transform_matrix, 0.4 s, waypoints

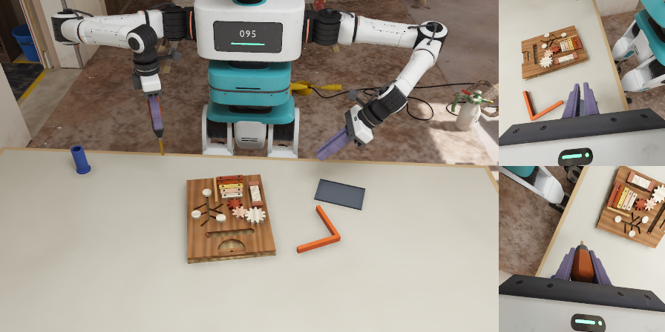R 325 -261 229, 0 1 -100, 94 35 0, 33. L 352 235 149, 0 -64 -76, -100 0 0, 10. Base. Camera 1364 77 975, -75 -4 -66, -6 100 0
right matrix: -0.353 0.935 -0.002 0.325 0.935 0.353 0.006 -0.261 0.007 0.000 -1.000 0.229; gripper: 0.033
left matrix: -0.003 -1.000 0.001 0.352 -0.765 0.001 -0.644 0.235 0.644 -0.003 -0.765 0.149; gripper: 0.010
base: 0.000 0.000 0.000

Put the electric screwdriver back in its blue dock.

right matrix: 0.066 0.998 -0.008 0.318 0.998 -0.066 -0.004 -0.358 -0.004 -0.007 -1.000 0.235; gripper: 0.023
left matrix: -0.003 -1.000 0.001 0.352 -0.766 0.001 -0.643 0.235 0.643 -0.003 -0.766 0.149
